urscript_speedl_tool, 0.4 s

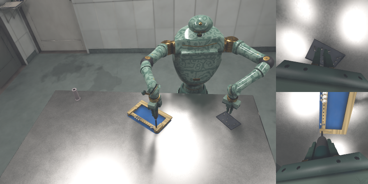R -1 1078 993, -1 100 0, 45 0 89, 35. L 533 1234 1095, 1 100 0, 70 -1 -71, 11. Base. Camera 1282, -7 66 74, 99 11 0

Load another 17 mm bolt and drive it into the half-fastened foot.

speedl(in_tool([-0.002, -0.006, 0.000, 0.00, 0.00, 0.00]), a=5) # right
rq_move(196) # right
speedl(in_tool([0.000, 0.000, 0.000, 0.00, 0.00, 0.00]), a=5) # left
rq_move(229) # left
set_base([0.000, 0.000, 0.000])
